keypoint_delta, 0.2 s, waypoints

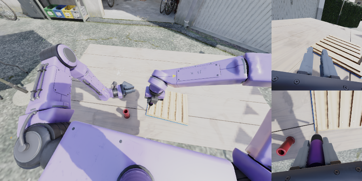R 97 506 221, 0 100 0, 99 0 -16, 30. L -20 597 362, 95 12 28, 29 0 -96, 20. Base. Camera 1467, 0 86 50, 100 0 0

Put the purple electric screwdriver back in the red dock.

R415436483508500498490500501 L489500501499501503499500503 B500500500
